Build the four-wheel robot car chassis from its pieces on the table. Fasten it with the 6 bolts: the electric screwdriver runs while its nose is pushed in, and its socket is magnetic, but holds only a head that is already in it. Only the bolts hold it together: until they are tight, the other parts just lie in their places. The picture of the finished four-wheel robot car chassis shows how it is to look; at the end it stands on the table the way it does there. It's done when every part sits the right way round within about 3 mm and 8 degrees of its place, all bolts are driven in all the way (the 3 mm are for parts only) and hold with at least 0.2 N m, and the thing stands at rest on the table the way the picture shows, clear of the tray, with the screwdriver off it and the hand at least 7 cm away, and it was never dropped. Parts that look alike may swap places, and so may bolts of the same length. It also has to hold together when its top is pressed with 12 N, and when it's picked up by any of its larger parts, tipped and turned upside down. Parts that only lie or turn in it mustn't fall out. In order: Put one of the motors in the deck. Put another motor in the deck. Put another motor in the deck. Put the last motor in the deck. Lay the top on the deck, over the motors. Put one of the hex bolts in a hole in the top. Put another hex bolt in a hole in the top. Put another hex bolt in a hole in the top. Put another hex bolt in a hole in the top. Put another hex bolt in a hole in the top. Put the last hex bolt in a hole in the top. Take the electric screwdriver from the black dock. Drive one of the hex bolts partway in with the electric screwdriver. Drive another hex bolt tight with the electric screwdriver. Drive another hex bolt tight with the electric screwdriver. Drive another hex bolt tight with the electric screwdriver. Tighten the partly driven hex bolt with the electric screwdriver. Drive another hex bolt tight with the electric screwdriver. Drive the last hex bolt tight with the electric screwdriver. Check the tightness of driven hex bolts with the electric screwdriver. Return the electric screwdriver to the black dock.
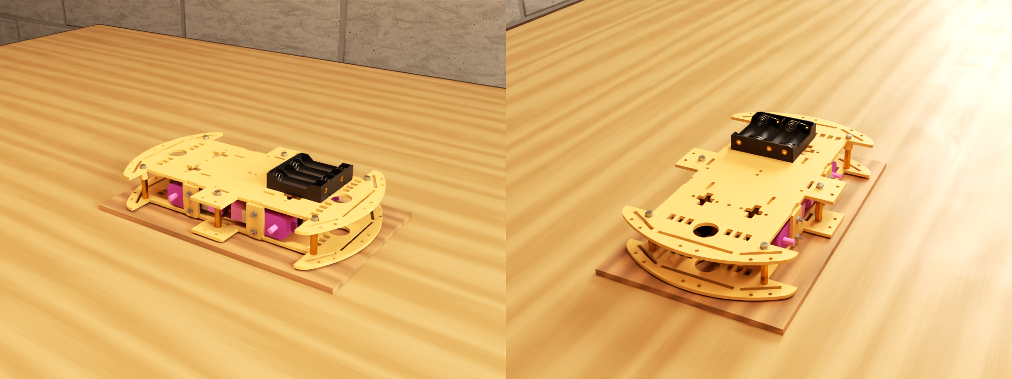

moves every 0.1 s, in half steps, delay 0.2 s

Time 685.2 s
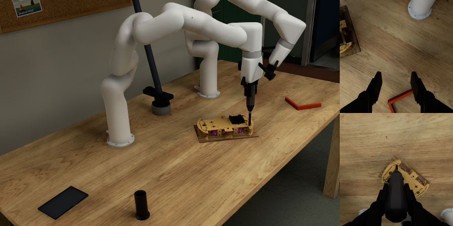C526 R578653605501600501429502429033e471575598 L614660678456589510523500597060e546567703

R495514504
R497514505
hold
hold
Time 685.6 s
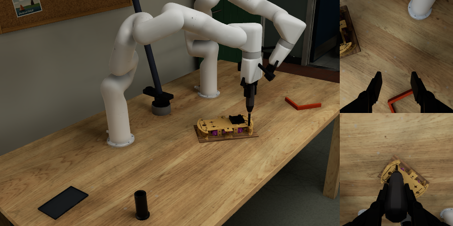C526 R577653605501600501429501429033e471575598 L614660678456589510523500597060e546567703

R497514505
R498514504
R495516497
hold
